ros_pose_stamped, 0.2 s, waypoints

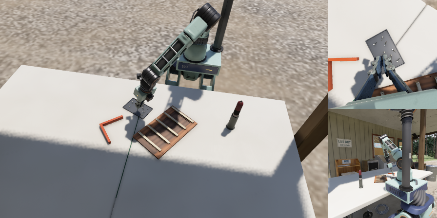R 429 -268 64, -21 -26 -94, -79 62 0, 7. Base. Camera 1290 -49 1035, -66 -6 -75, -15 99 5
pose: {position: {x: 0.4288, y: -0.2684, z: 0.0638}, orientation: {x: 0.430, y: -0.887, z: 0.074, w: 0.152}}
gripper: {position: 0.0066}
base: {forward: 0.0000, left: 0.0000, turn_left: 0.000}

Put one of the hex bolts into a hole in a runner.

pose: {position: {x: 0.4290, y: -0.2451, z: 0.0637}, orientation: {x: 0.490, y: -0.870, z: 0.028, w: 0.051}}
base: {forward: 0.0000, left: -0.0001, turn_left: 0.000}
